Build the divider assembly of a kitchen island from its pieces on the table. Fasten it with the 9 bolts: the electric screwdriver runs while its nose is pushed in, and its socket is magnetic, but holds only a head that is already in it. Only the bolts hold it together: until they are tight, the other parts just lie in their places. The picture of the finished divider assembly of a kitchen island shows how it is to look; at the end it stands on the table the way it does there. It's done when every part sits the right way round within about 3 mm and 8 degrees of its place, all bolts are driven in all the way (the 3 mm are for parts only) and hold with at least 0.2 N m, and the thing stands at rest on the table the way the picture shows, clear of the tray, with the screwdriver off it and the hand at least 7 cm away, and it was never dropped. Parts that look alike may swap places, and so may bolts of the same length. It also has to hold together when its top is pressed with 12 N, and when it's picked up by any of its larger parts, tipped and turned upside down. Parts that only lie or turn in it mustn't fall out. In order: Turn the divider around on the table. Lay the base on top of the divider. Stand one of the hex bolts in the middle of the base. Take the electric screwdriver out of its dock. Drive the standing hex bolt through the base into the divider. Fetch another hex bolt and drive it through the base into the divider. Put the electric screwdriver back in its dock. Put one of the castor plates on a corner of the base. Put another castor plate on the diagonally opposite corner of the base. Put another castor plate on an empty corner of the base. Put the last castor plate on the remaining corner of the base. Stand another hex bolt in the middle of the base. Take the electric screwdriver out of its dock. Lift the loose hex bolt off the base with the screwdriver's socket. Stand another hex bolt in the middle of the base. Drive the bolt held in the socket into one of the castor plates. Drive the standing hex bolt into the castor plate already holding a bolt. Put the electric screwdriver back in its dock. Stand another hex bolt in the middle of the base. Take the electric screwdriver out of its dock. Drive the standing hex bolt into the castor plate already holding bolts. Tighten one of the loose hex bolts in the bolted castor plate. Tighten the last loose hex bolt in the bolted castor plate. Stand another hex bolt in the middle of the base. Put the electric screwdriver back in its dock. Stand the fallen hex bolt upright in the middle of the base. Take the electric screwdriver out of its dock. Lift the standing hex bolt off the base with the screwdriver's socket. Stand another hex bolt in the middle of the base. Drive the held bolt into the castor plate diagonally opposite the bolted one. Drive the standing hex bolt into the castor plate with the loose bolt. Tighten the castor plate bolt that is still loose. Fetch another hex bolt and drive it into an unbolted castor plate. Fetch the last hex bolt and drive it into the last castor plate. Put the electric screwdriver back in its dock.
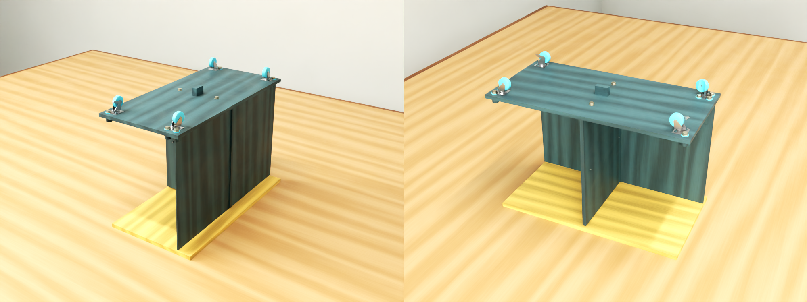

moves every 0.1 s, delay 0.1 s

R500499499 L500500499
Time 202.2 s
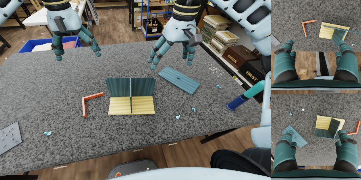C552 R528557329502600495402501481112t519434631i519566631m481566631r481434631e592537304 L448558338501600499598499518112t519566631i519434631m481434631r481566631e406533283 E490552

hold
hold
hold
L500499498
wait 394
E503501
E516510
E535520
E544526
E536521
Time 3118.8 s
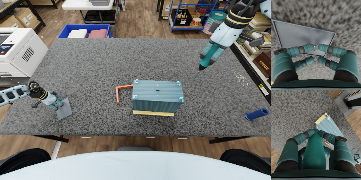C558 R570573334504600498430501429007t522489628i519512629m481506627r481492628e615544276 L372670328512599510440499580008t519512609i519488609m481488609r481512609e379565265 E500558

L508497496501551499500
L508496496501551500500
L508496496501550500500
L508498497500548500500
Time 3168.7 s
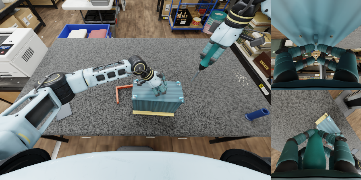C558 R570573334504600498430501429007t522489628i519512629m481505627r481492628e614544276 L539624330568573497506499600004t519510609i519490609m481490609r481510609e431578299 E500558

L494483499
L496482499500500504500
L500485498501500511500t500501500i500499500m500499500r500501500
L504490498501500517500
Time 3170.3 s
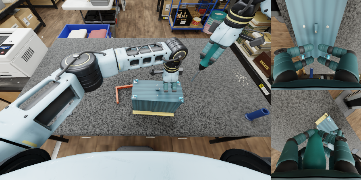C558 R569573334504600498430501429007t522489628i519512629m481505627r481492628e614544276 L541619330515599500506499600008t519512609i519488609m481488609r481512609e461558302 E500558

hold
hold
hold
hold
hold
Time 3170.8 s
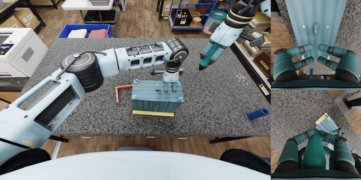C558 R570573334504600498430501429007t522489628i519512629m481505627r481492628e614544276 L541619330515599500507499600008t519512609i519488609m481488609r481512609e462558302 E500558

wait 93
R496498499 L496499499500500499500
R485498499 L485498501499500496500
R470498498 L471498503499500491500i500501499m500501499r500499499
R453499497 L453497506499500486500t500498499i500504498m500503498r500496498
R441500496e479493525 L438497508499500482500t500497498i500505497m500504497r500495497
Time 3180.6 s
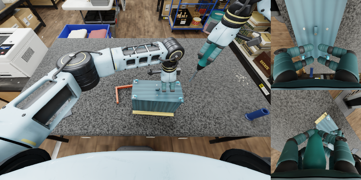C558 R566573334504600498430501429007t522489628i519512629m481505627r481492628e612544278 L538619330518598500506499600008t519512609i519488609m481488609r481512609e455559304 E500558

R437503495 L429496509498500479500t500496498i500505497m500505497r500495497
R440506494 L426496510498501478500t500498499i500503499m500503499r500497499
R448512495 L428498509498501477500t500498499i500503499m500503499r500497499
R457518495501501501500 L431502508498500477500t500499500i500501500m500502500r500498500
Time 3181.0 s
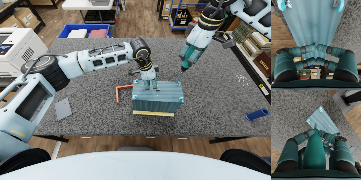C558 R548575333505600498430502429007t522490628i519512629m481505627r481492628e606542286 L520617333539592499506499600000t519509607i519493606m481492606r481507607e428564303 E500558

R466521496 L436510507498500477500t500498499i500502499m500503499r500497499
R473520496 L442518507498500479500t500498499i500503499m500503499
R484513498500500501500 L450526506498500484500t500498499m500503499r500497498
L458533504499500490500m500503499r500497498
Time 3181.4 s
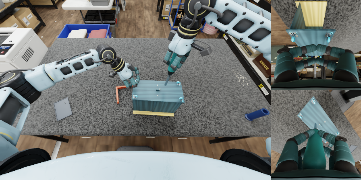C558 R536581332504600498429502429007t522490628i519512629m481505627r481492628e600544292 L501619336560580497507499600000t519507607i519494606m481493607r481506607e405571292 E500558

R498502499 L467541503t500498500
L475549501500500498500m500504498r500496498
L482557500i500503499
L487563500t500497499
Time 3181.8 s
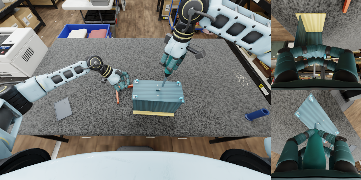C558 R534583332504600498429501429007t522490628i519512629m481505627r481492628e599545293 L489631338567574496507500600000t519507608i519494607m481494607r481506607e399577285 E500558

L491565500
L496563499i500504498m500504498r500496498
L506554498r500495498
R500498498 L517543497
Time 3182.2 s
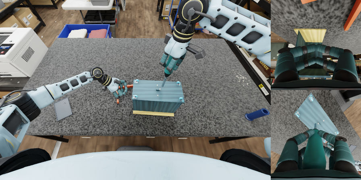C558 R534583332504600498429501429007t522490628i519512629m481505627r481492628e599545293 L486651338568573495507500600000t519506608i519494607m481494607r481506607e403584283 E500558

L530531496t500497498r500495497
L539524495m500505497
L546519494
L549516494
